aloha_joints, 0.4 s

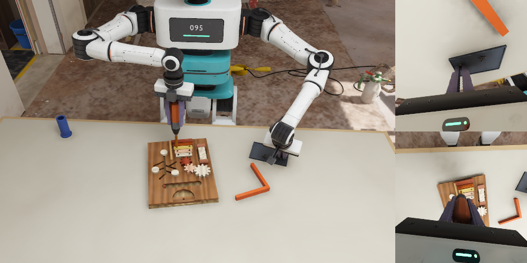R joints 96 25 -94 109 -85 88 -87, 392 -62 168, 0 -1 -100, 17 99 -1, 33. L joints 79 44 -104 78 -87 98 12, 391 354 20, -49 20 -85, -38 -93 0, 8. Torso joints 346. Base. Camera 1364 76 975, -75 -4 -66, -6 100 0
[1.371, 0.776, -1.816, 1.355, -1.518, 1.711, 0.210, 0.06, 1.677, 0.440, -1.635, 1.900, -1.489, 1.528, -1.515, 0.26, 0.346, 0.000, 0.000, 0.000]

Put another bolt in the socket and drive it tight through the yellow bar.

[1.377, 1.015, -1.777, 1.678, -1.637, 1.479, 0.297, 0.07, 1.670, 0.439, -1.640, 1.898, -1.492, 1.523, -1.517, 0.18, 0.345, 0.000, 0.000, 0.000]
